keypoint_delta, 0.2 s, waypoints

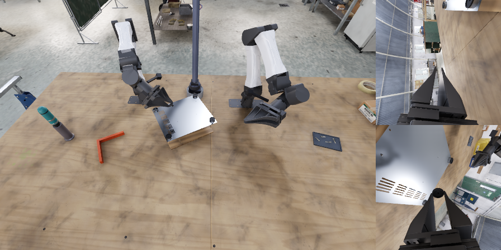R -105 545 564, 71 60 -37, 66 -75 7, 26. L 220 550 458, -79 20 -58, 26 96 -2, 11. Camera 719, -3 78 62, 100 4 0

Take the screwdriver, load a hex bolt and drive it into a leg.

R497489508464529512470551517 L542497504545522467540534462
